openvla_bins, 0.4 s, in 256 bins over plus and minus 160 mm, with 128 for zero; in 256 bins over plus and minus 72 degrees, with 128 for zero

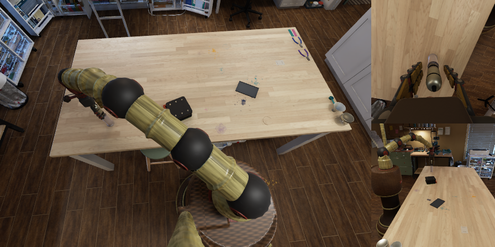R -484 -67 941, -1 44 90, 39 83 -40, 62. Base. Camera 986, 1 -42 -91

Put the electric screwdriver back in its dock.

128 128 128 129 128 128 120 128 128 128
